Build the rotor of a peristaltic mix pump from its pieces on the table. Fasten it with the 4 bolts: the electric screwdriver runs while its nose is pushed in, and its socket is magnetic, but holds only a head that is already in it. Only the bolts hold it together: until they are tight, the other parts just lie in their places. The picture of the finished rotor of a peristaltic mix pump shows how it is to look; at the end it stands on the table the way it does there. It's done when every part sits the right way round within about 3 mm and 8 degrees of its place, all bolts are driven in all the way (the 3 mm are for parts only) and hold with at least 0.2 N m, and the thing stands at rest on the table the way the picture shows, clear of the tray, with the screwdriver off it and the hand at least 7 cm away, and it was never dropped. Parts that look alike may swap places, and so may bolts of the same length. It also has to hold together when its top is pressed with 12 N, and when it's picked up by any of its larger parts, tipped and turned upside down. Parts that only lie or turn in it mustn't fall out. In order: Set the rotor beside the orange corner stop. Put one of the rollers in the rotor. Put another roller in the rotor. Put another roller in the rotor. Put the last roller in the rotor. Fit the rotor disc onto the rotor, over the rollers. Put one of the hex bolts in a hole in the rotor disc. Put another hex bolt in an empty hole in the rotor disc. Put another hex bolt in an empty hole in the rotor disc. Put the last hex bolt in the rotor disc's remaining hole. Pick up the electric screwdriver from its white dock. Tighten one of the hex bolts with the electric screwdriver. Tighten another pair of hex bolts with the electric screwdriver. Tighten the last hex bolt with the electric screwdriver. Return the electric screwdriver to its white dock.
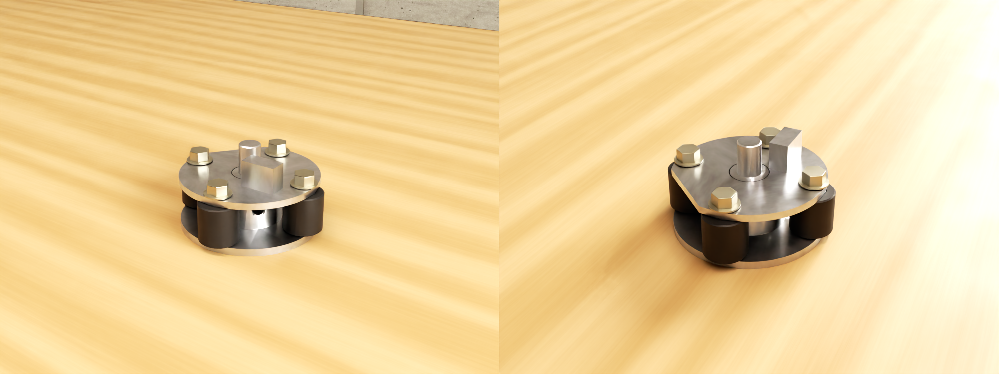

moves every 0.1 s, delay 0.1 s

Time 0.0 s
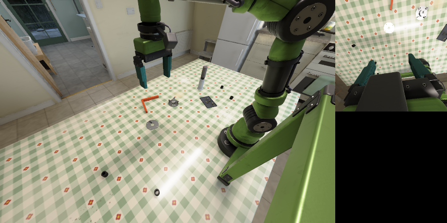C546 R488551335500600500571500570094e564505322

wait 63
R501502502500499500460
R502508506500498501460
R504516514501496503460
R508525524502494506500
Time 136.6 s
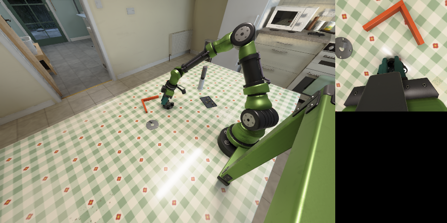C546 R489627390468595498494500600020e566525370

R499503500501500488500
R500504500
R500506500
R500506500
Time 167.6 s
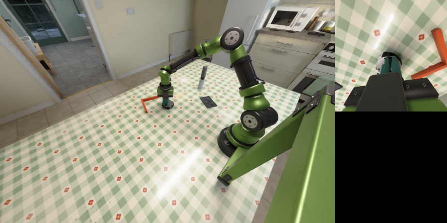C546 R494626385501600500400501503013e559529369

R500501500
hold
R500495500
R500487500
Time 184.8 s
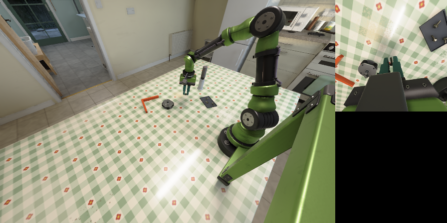C546 R522614400500600494599499483013e573516361

R448501497485500502500
R454502498486501502500
R463503499489501502500
R473503500492501502500
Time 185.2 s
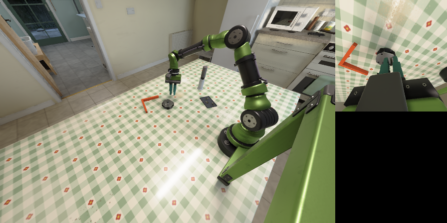C546 R502615398498596473599498483013e561530372

R482506501495501501500
R491512502498500501500
R497516501
R500513501
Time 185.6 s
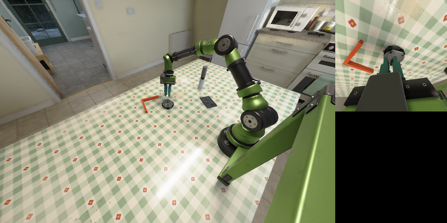C546 R497620398497595468599498483013e557536375

R501507500
R501503500
hold
hold
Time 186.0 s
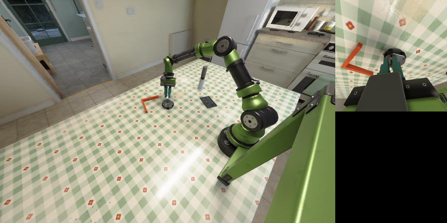C546 R497622398496595469599498483013e557536375

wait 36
R500502500
R500504500
R500506500
R500505500
R500503500
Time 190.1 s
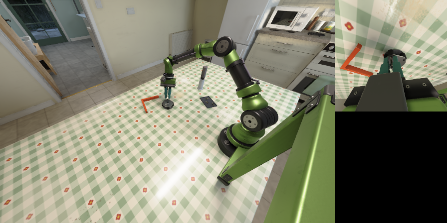C546 R497624398497595469599498483013e557537376

R500502499
R500503498
R500503497
R500503497
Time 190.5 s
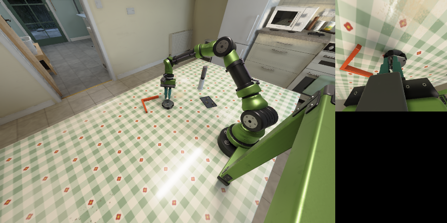C546 R497624398497595469599498483013e557537376

R500501498
R500500498496501500500
R500500499492501501500
R500500500488500502500
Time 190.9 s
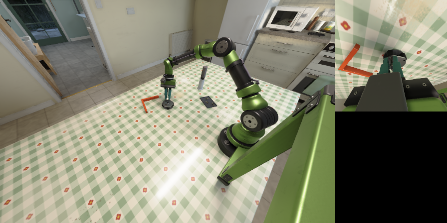C546 R497624397496593464598498482013e557539377

R500500500486499503500
R500501501485499503500
R500502501485500503500
R501503501486500502500
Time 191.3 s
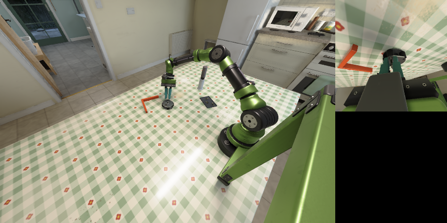C546 R497624398493583444599498484013e557549383

R501502501486500502500
R500502501486500502500
R500502501487500502500
R501502501492500502500
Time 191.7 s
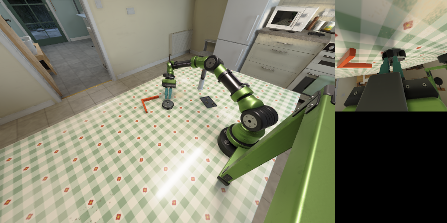C546 R497625398491569428599497484013e554561386

hold
R500501501500500500500
R499501500
R499501500
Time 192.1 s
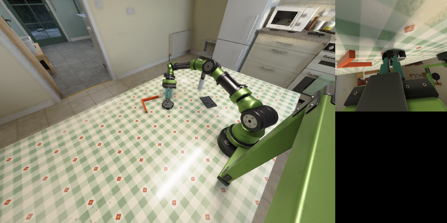C546 R497626398490567427599497485013e554563387

hold
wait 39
R500500500500500500515
R500500500500500500507
hold
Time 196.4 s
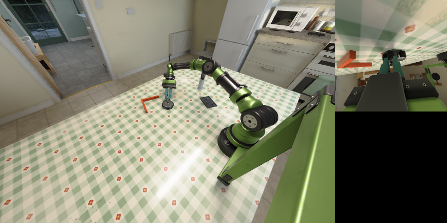C546 R497626398490567427599497485013e554563387

hold
hold
hold
R500497500
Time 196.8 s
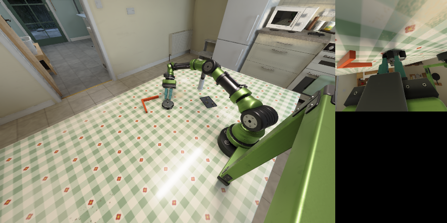C546 R497626398490567427599497485020e554563387

R500490500
R501483501
R502478501501500499500
R506480501502501497500
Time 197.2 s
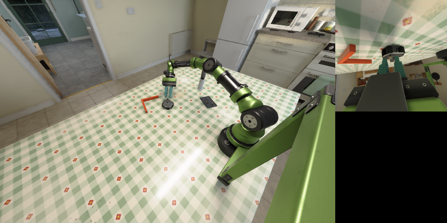C546 R498619399491568427599497484020e554559386

R513488502505502494500e511480498
R519494503508503491506
R523495503510504488500
R525495503511505486500
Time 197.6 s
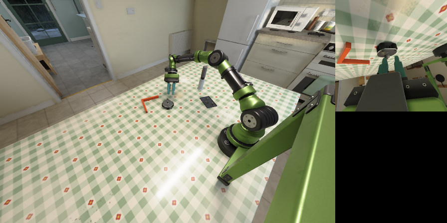C546 R505615400497576436597487479020e559549384

R526494504511505486500
R526495503512505487496
R527496502513505487500
R527496502513505488500
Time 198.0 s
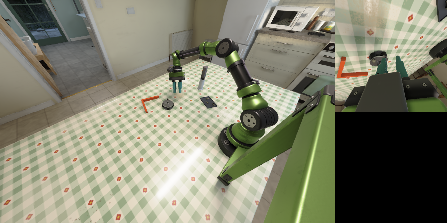C546 R517613401508587451591473468026e562536377

R527497503513506488507
R528498504513506488500
R527499504513506488500
R527498504513506489500
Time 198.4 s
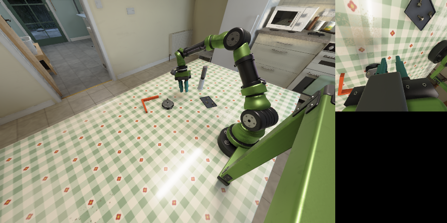C546 R529612403520592468582466453026e565526370

R527496504514506489500
R527496504514506490500e506484484
R527497504514506490500
R527498504515506490500
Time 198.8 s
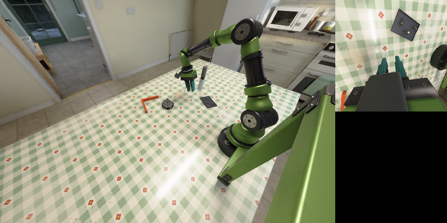C546 R540611405532594485571466439023e567519363

R526498504515506491500
R526498504515506492500
R526499505516506492500
R526500504516506492500
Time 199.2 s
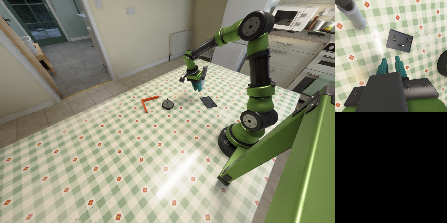C546 R552610407543590504561474425023e568514356

R526500504516506492500
R526500503516506493500
R526500501516506494500
R524500500515505494500
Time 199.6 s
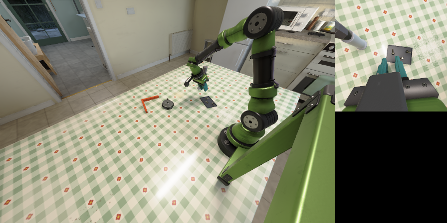C546 R563611409553582521552488415023e568512350

R521500502513504495500
R516502503510503496500
R511506502506502497500
R507509500504501499500
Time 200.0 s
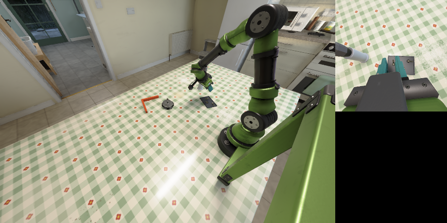C546 R571612410559575530548499412023e567511349

R503510500
R501508500
hold
hold
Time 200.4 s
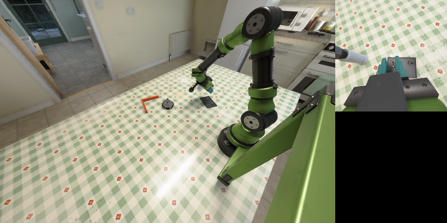C546 R572615410558575532547500412023e567512351

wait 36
R500501500
R499507500
R499516499
R499525500e493512518
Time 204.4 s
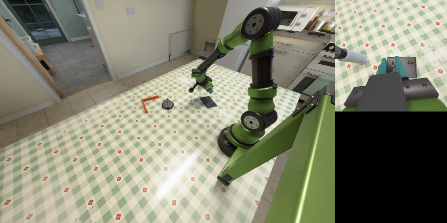C546 R571617410558575532547500412023e565514353

R500530501500499499500
R500526501
R500519500
R500511500
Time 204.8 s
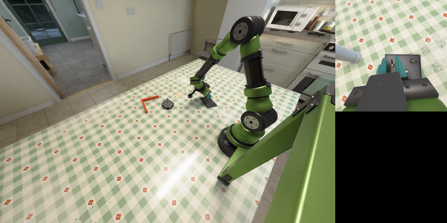C546 R571628410559574532548500412023e561520360

R500506499
hold
hold
R500500500500500500476
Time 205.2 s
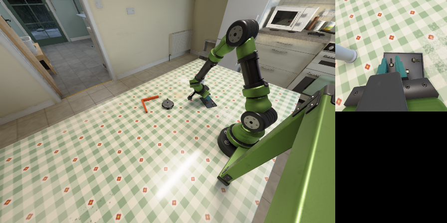C546 R571631410559574532548500412023e560520361

hold
hold
hold
hold
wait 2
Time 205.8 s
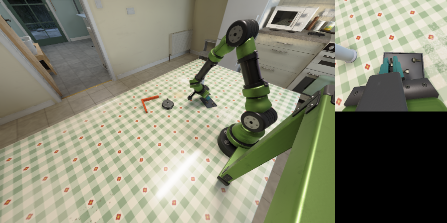C546 R571631410559574532548500412013e560520361

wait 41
R500497500
R500489500
R500482500
R498477500499499500500
R495479499497497500500
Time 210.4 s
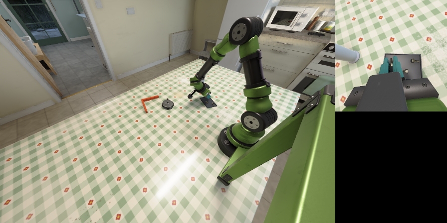C546 R571625410559574532548500412013e563516356

R490487497494495500500
R486494496491492499500
R482496495489489499500
R479495495488487500500
